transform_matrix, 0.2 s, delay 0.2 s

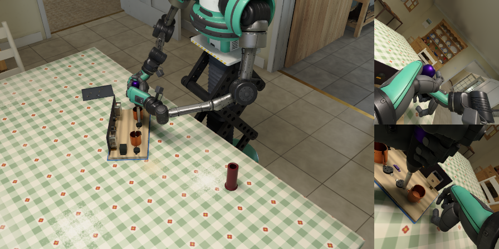R 395 -74 65, 1 -1 -100, 97 -26 1, 4, tips 17 33 106, 18 61 108, 7 43 74, -10 40 66, -21 39 59. L 412 -27 204, -51 -86 8, -86 50 -13, 0, tips 36 -64 103, 20 -37 69, 5 -35 69, -9 -31 65, -21 -30 63. Base. Camera 989 1219 1069, -43 -64 -63, -83 56 -1
right matrix: 0.258 0.966 0.006 0.395 0.966 -0.258 -0.006 -0.074 -0.004 0.008 -1.000 0.065; gripper: 0.004; thumb: 0.017 0.033 0.106; index: 0.018 0.061 0.108; middle: 0.007 0.043 0.074; ring: -0.010 0.040 0.066; little: -0.021 0.039 0.059
left matrix: -0.072 -0.856 -0.511 0.412 0.137 0.499 -0.856 -0.027 0.988 -0.132 0.081 0.204; gripper: 0.000; thumb: 0.036 -0.064 0.103; index: 0.020 -0.037 0.069; middle: 0.005 -0.035 0.069; ring: -0.009 -0.031 0.065; little: -0.021 -0.030 0.063
base: 0.000 0.000 0.000

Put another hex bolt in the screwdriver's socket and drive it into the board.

right matrix: 0.258 0.966 0.006 0.395 0.966 -0.258 -0.007 -0.074 -0.005 0.007 -1.000 0.065; index: 0.018 0.061 0.107; middle: 0.006 0.043 0.074
left matrix: -0.070 -0.857 -0.510 0.412 0.134 0.499 -0.857 -0.026 0.989 -0.128 0.080 0.203; thumb: 0.034 -0.065 0.102; index: 0.021 -0.046 0.055; middle: 0.005 -0.043 0.058; ring: -0.010 -0.040 0.051; little: -0.022 -0.040 0.048
